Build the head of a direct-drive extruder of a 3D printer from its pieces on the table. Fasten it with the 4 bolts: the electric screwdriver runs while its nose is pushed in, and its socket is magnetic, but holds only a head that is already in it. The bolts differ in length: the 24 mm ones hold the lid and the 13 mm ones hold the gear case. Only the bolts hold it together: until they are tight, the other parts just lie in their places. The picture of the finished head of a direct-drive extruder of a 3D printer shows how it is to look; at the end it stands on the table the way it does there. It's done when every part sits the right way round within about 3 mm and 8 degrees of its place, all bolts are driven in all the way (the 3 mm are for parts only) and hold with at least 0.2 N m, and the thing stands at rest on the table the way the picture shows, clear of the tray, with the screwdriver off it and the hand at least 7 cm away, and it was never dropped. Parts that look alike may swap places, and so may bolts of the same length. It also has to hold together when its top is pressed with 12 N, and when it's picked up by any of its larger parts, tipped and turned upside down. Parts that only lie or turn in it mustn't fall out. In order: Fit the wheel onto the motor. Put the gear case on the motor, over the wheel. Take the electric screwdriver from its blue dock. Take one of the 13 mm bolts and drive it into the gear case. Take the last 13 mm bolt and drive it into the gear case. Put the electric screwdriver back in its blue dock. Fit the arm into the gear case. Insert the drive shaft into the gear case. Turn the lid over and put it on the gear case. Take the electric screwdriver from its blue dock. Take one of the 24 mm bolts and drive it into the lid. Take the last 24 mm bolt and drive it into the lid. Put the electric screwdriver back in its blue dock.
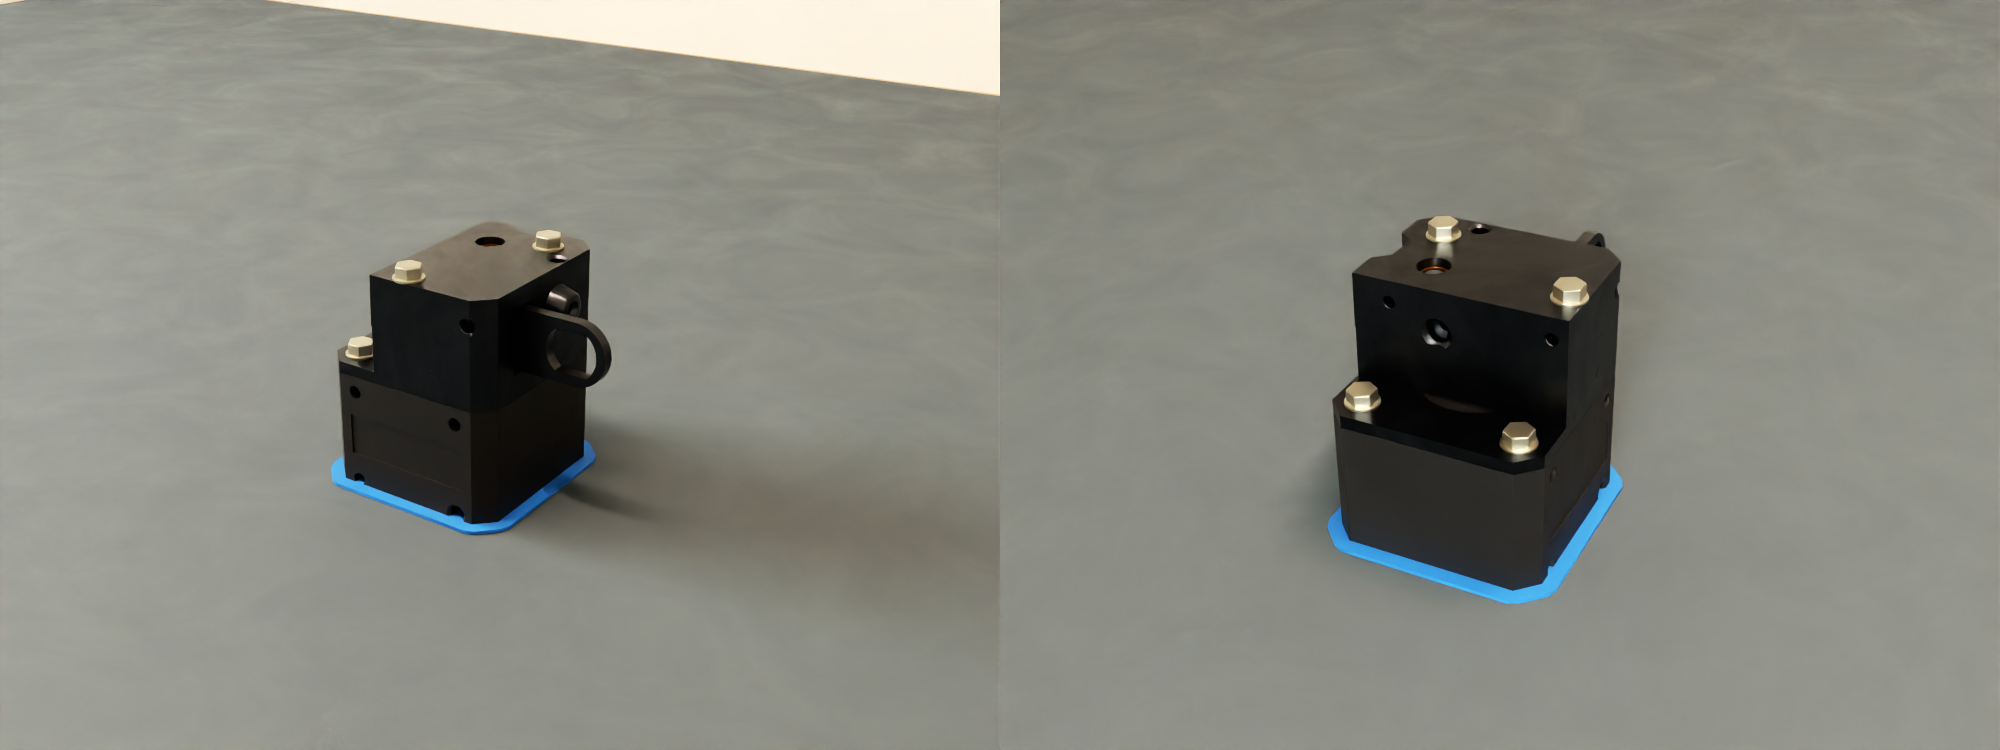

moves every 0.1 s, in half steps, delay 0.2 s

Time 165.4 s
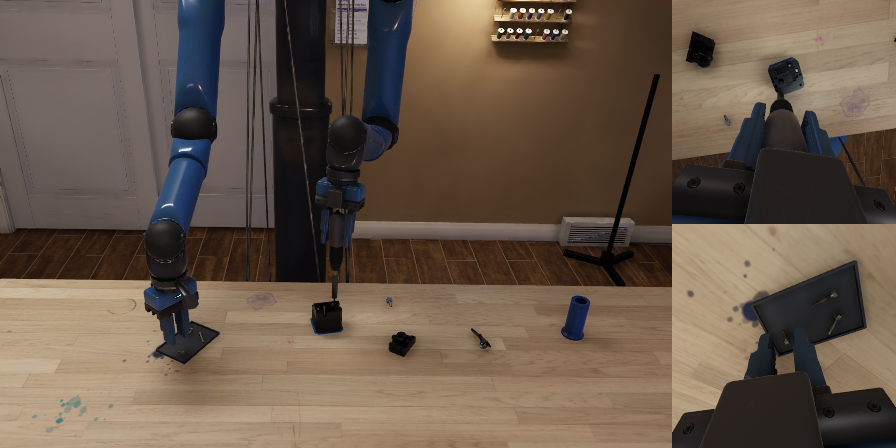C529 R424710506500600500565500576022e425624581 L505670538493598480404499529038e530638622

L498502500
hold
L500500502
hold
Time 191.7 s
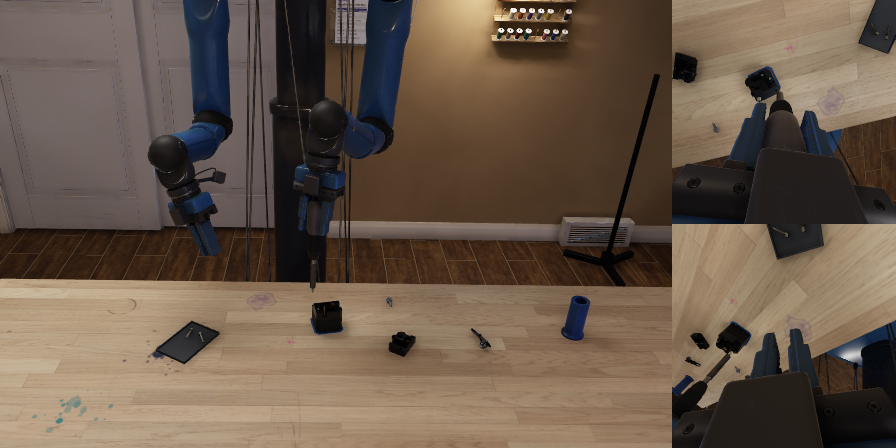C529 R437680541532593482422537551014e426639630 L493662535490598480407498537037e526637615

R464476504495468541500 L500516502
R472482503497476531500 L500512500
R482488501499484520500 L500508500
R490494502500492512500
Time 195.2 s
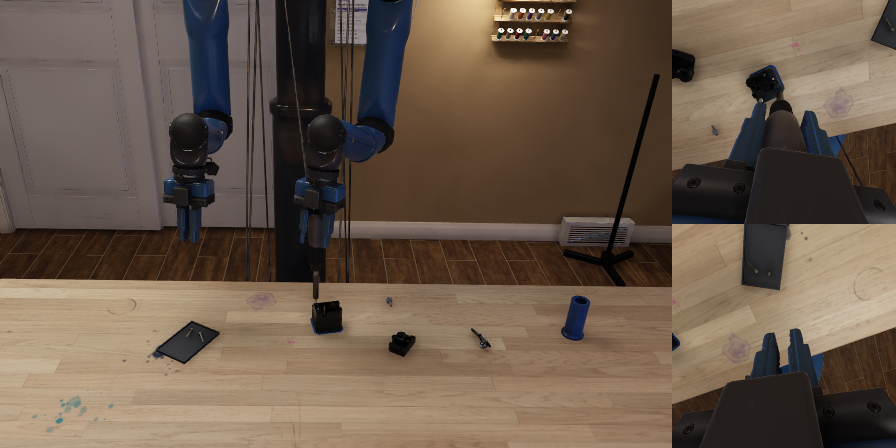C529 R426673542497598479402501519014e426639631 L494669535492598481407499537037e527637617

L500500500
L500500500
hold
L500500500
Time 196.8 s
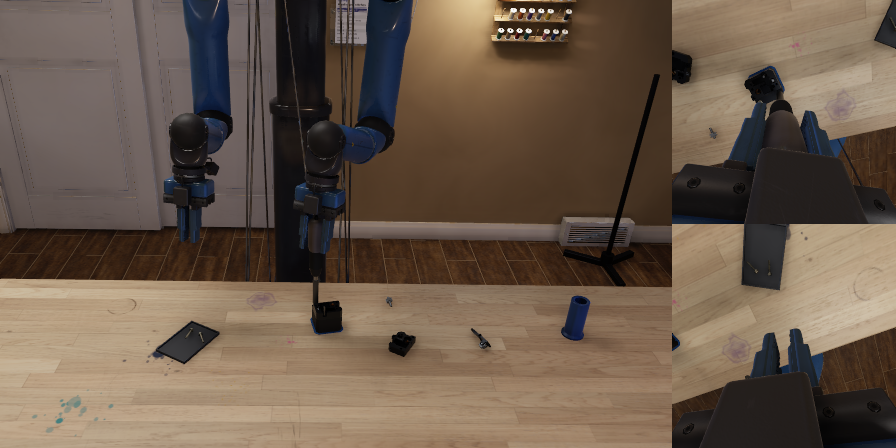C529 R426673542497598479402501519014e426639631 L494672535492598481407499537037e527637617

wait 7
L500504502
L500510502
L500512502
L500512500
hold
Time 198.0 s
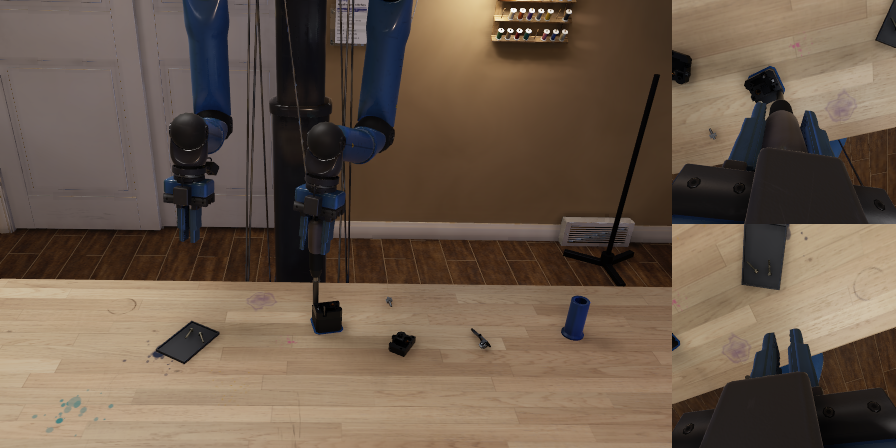C529 R426673542497598479402501519014e426639631 L494673535492598480407500537037e527637617

hold
hold
L500510502
hold
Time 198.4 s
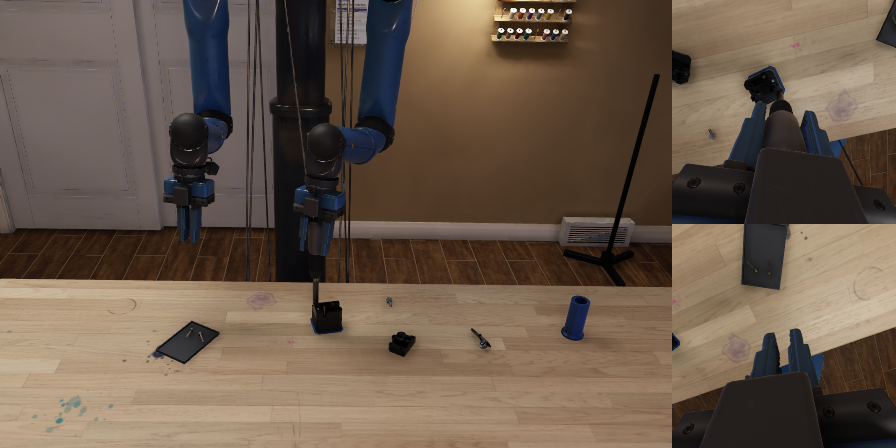C529 R426673542497598479402501519014e426639631 L494673535492598481407500537037e527637617

hold
hold
L500510500
hold
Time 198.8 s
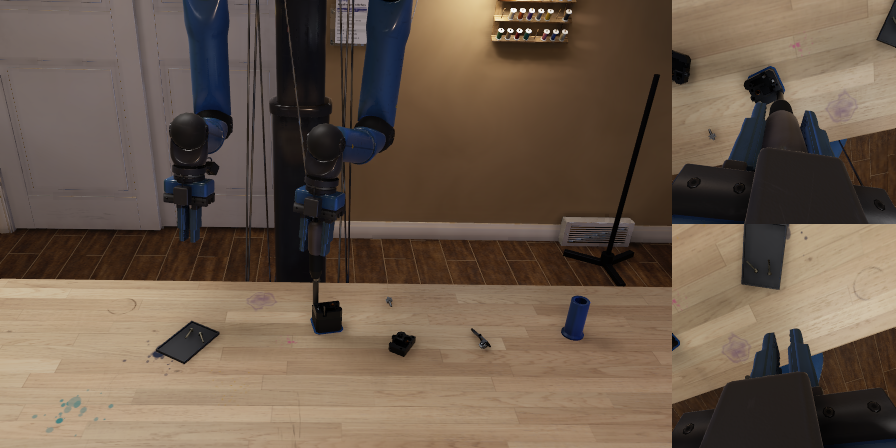C529 R426673542497598479402501519014e426639631 L494674535492598480407500537037e527638618

hold
L500510502
hold
L500510502
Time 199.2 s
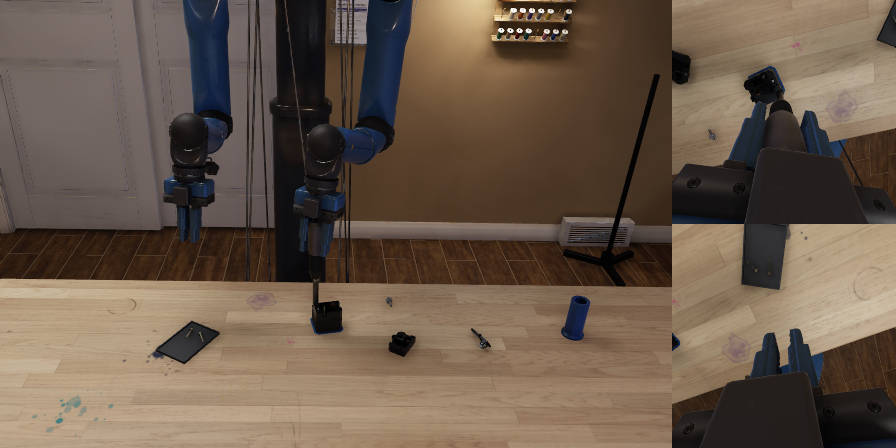C529 R426673542497598479402501519014e426639631 L494674535492598481407500537037e527637617

hold
L500510500
hold
hold
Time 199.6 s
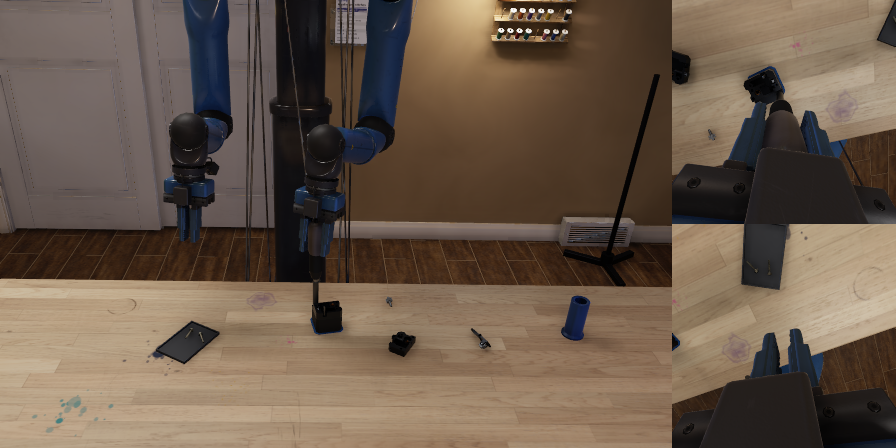C529 R426673542497598479402501519014e426639631 L494674535492598480407500537037e527638618

L502510502
hold
hold
L500510500
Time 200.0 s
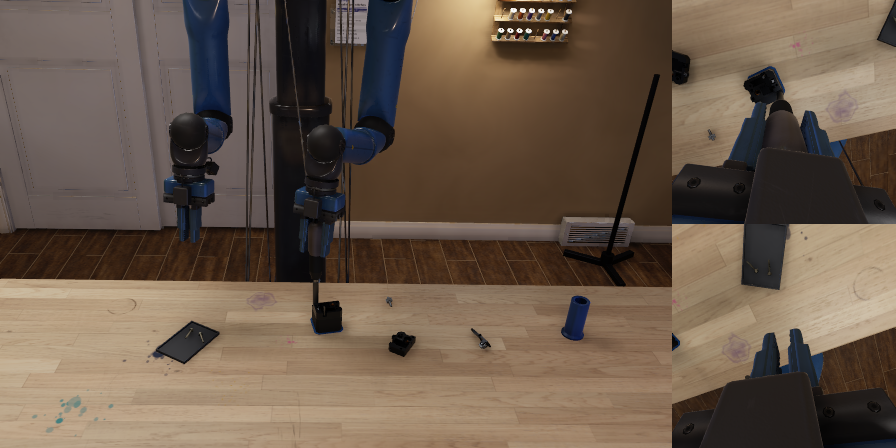C529 R426673542497598479402501519014e426639631 L494674535492598480407499537037e527638618

hold
hold
hold
hold
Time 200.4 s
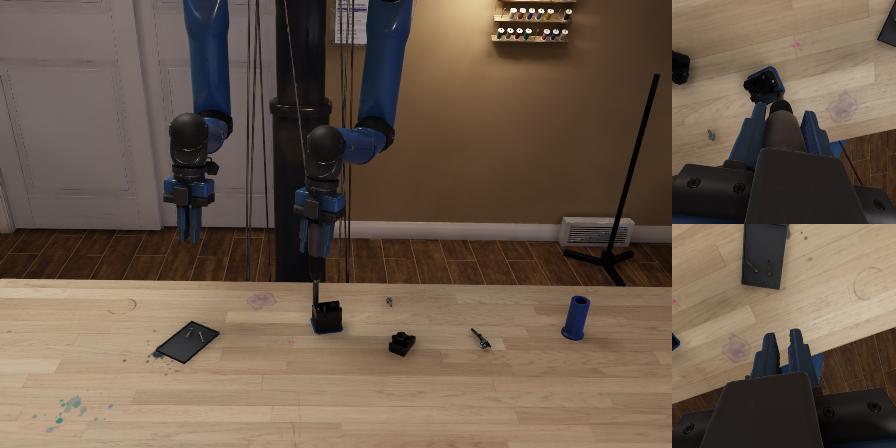C529 R426673542497598479402501519014e426639631 L494674535492598481407500537037e527638618

hold
hold
hold
L500510502
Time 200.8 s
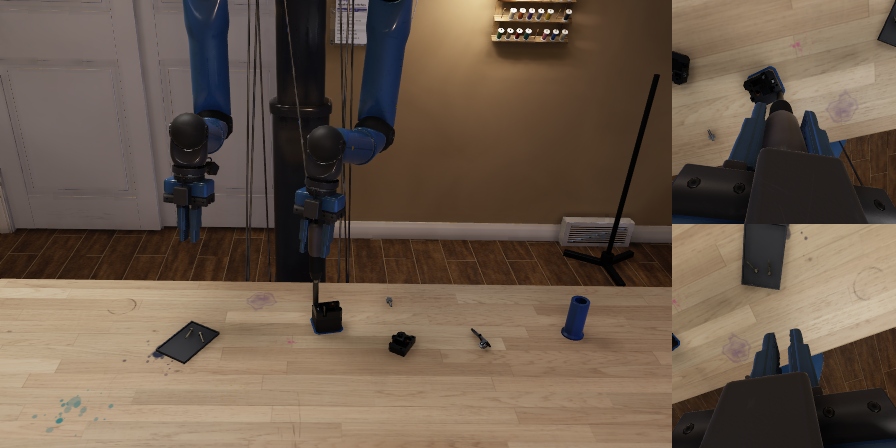C529 R426673542497598479402501519014e426639631 L494675535492598481407499537037e527638618

hold
hold
hold
hold
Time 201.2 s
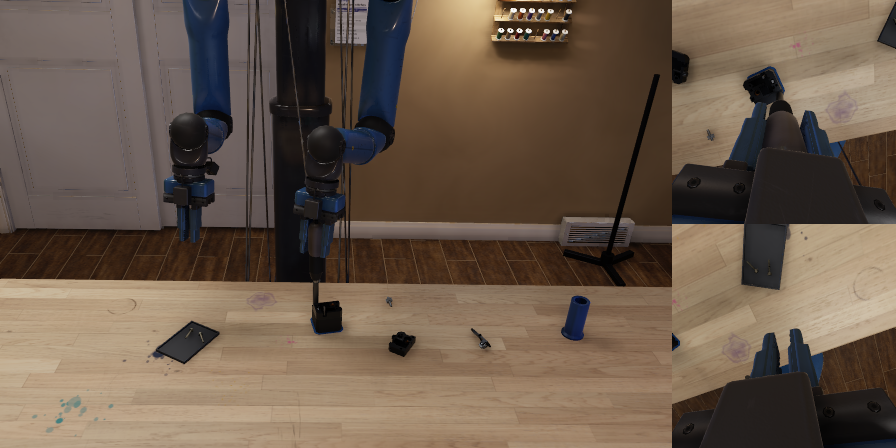C529 R426673542497598479402501519014e426639631 L494675535492598480407499536036e527638618

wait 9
L502502500
L502490500
L500472500
L500450502
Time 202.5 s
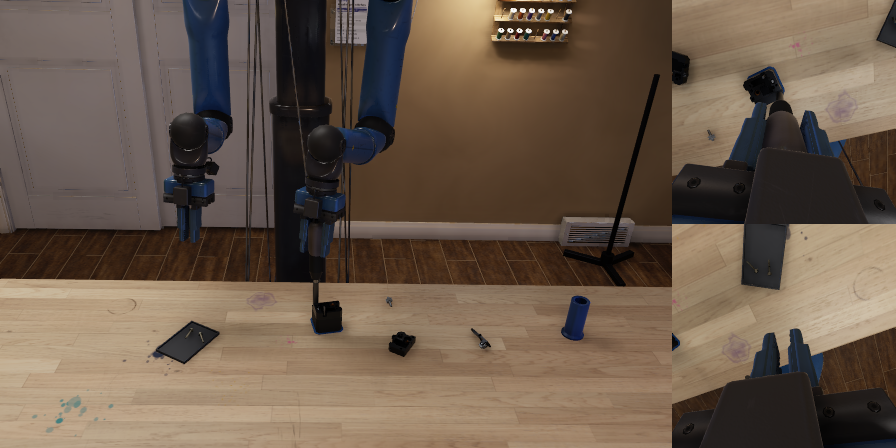C529 R426673542497598479402501519014e426639631 L494674535491598481407499537036e527638618

L508438501500498498500
L524442500498494500500
L550458497496486501500
L578478495496478501500
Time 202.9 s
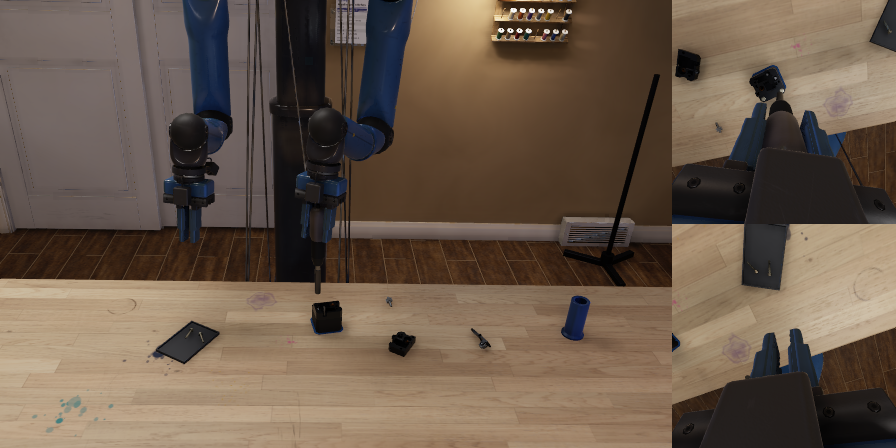C529 R426673542497598479402501519014e426639630 L495664535492598480407500536036e526637615

L596492492494474501500
L604498490494472501500
L606500492494470501500
L606498494494470501500
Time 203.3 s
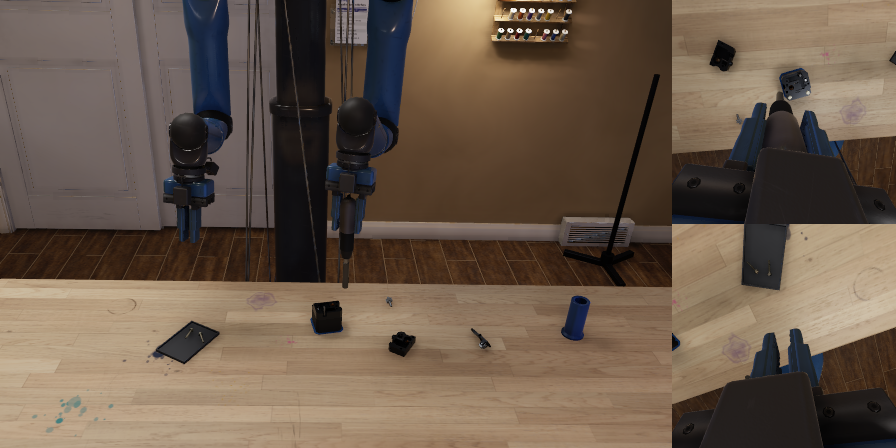C529 R426673542497598479402501519014e426639631 L513660534495597476402500520036e530638617

L605494496494470499500
L603494494496470499500
L604494492496470499500
L606496492496470499500
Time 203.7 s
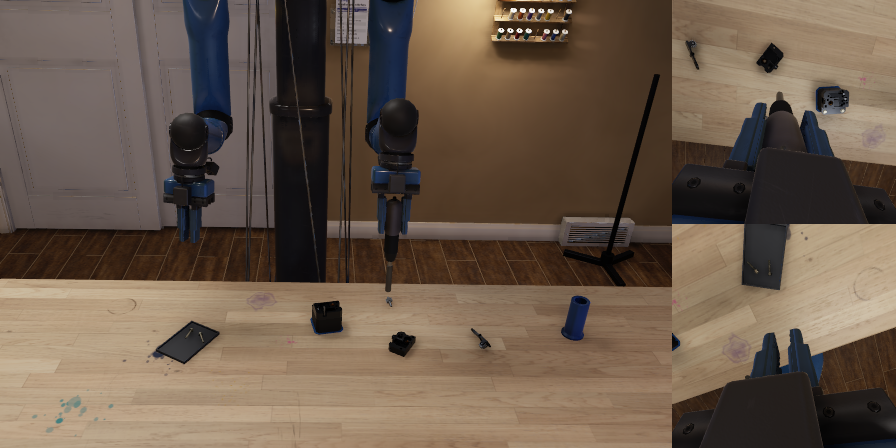C529 R426673542497598479402501519014e426639631 L537659533500596471400499497036e534638621

L606498494496472499500
L606498494497472496500
L606496494497472496500
L606496494498474498500
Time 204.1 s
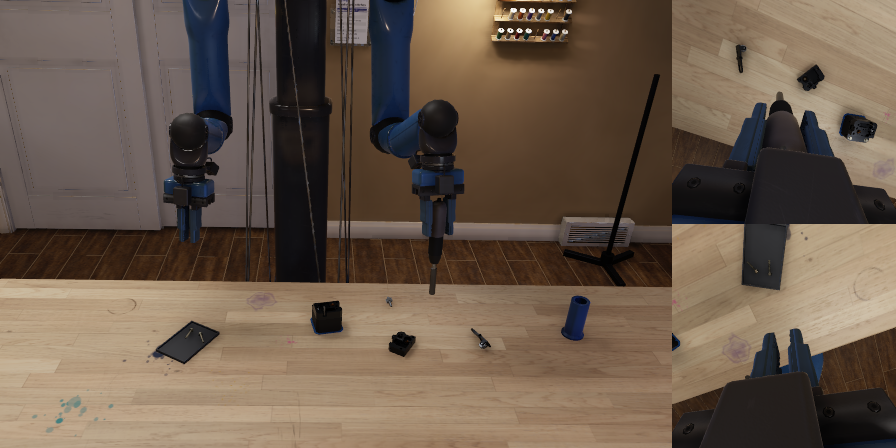C529 R426673542497598479402501519014e426639631 L560659531506595469403499476036e537638619

L607496496498476498500
L606494494500476498500
L606494494500476500500
L607494496500478500500
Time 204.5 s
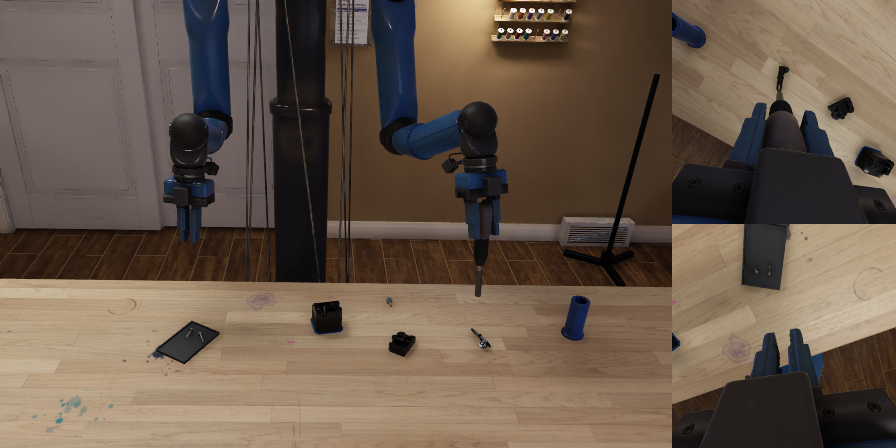C529 R426673542497598479402501519014e426639631 L584659531513594470410499457036e543637614

L605494496502480500500
L603496494502480502500
L603496494502482502500
L603496494505484503500
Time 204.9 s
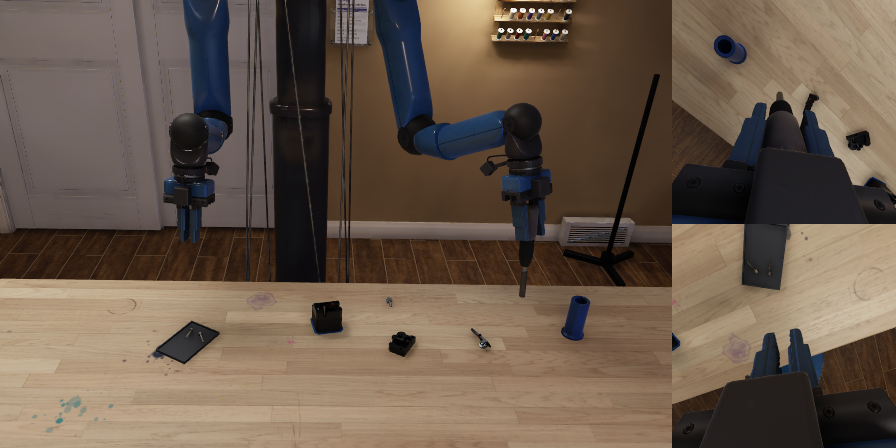C529 R427673542497598479402501519014e426639631 L607658530517595474418499443036e552633606

L599496495507484505500
L591496496509486505500
L573496498507488505500
L551496499505492505500
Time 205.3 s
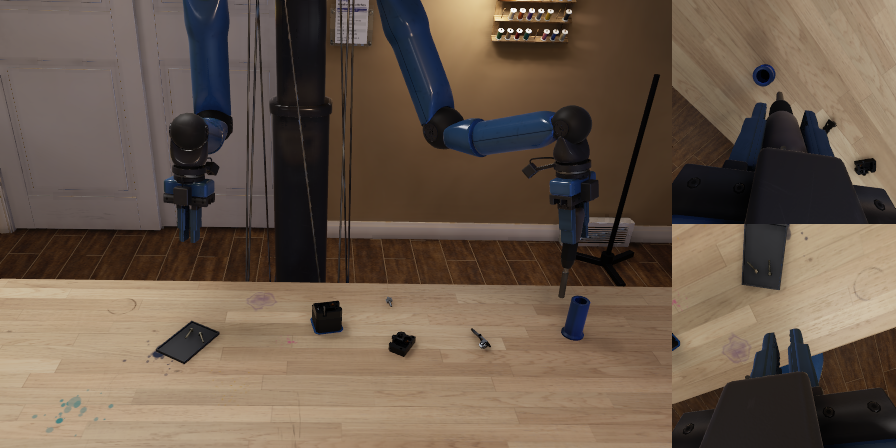C529 R427673542497598479402501519014e426639631 L629658529516597480426499433036e566625598

L528496499
L510494500
hold
hold
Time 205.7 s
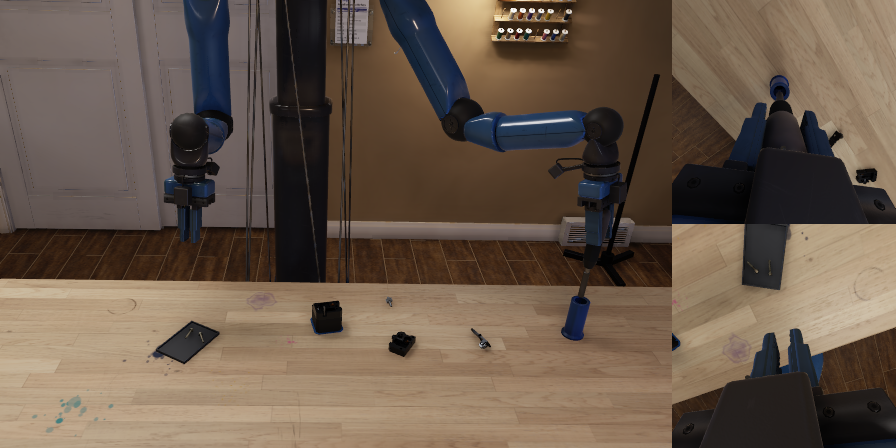C529 R427673542497598479402501519014e426639631 L639658529514598484429499430036e575618593

hold
hold
hold
hold
hold
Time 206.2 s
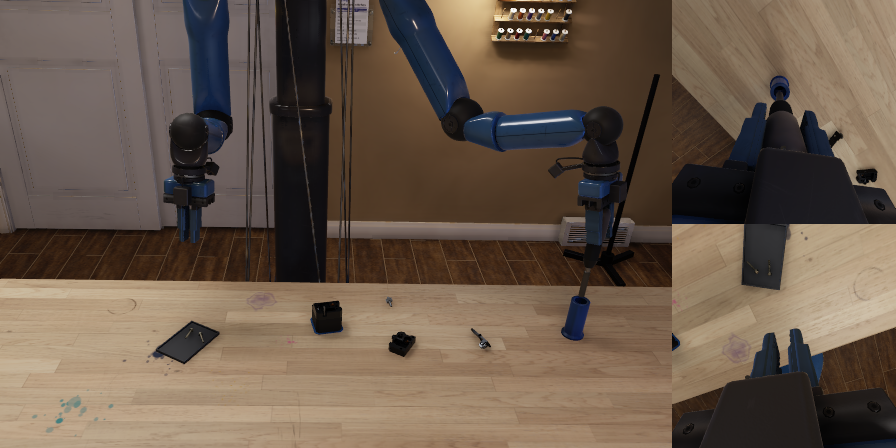C529 R427673542497598479402501519014e426639631 L639658529514598484429499430036e575618593

hold
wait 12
L500506500
L500518500500498500500
L500530500
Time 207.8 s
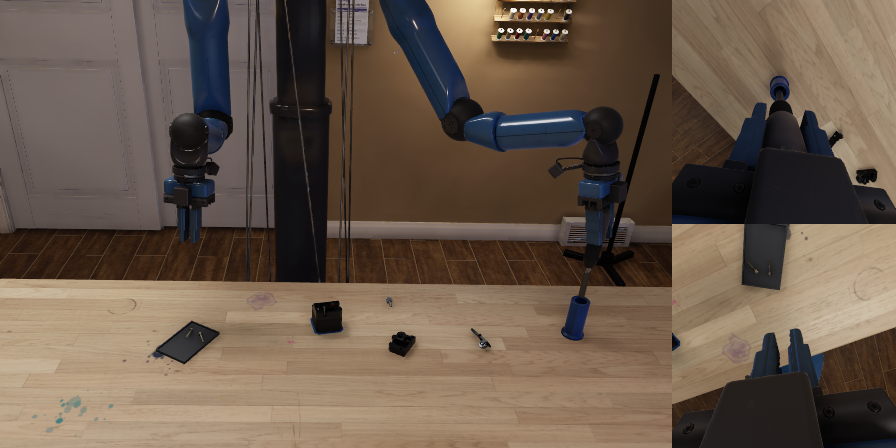C529 R427673542497598479402501519014e426639631 L639658529514598484429499430036e575618593

L500538498500500502500
L498544498
L498546500
L498546502
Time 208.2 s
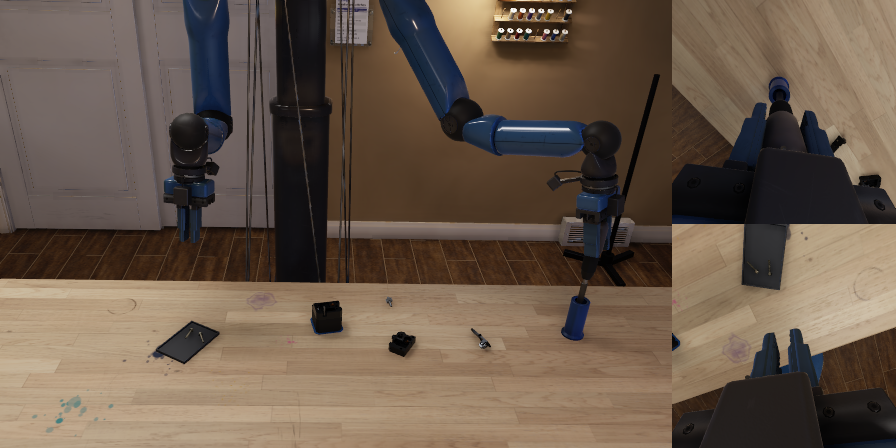C529 R427673542497598479402501519014e426639631 L639666528513598484429498429036e575619593

L498540502
L500534502
L500526500
L502520500
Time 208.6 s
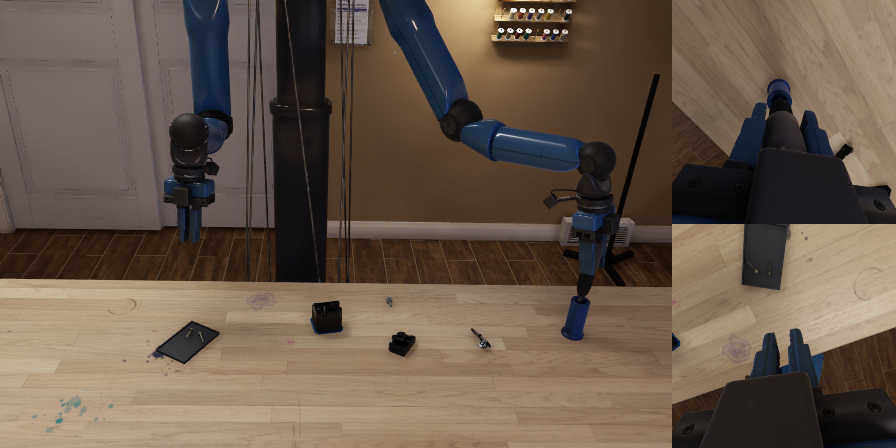C529 R427673542497598479402501519014e426639631 L639677528513598484429498429036e574619594

L502516500
L500508502
L500502502500500500526
hold
